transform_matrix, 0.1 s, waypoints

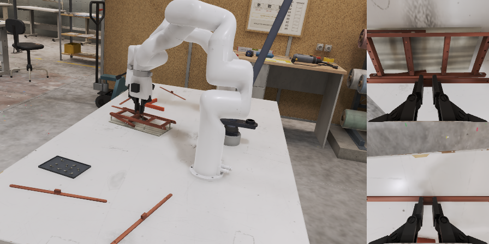R 619 -420 31, 2 0 -100, -7 -100 0, 17. L 429 17 103, 0 1 -100, -97 25 0, 17. Camera -16 1429 593, 15 -93 -35, -97 -20 10
right matrix: 0.998 -0.066 0.016 0.619 -0.066 -0.998 0.003 -0.420 0.016 -0.004 -1.000 0.031; gripper: 0.017
left matrix: -0.253 -0.967 -0.003 0.429 -0.967 0.253 0.008 0.017 -0.007 0.005 -1.000 0.103; gripper: 0.017

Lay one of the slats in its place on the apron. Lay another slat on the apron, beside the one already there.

right matrix: 0.998 -0.066 0.017 0.620 -0.066 -0.998 0.003 -0.420 0.016 -0.004 -1.000 0.032; gripper: 0.010
left matrix: -0.253 -0.967 0.000 0.428 -0.967 0.253 0.003 0.014 -0.002 0.001 -1.000 0.083; gripper: 0.009
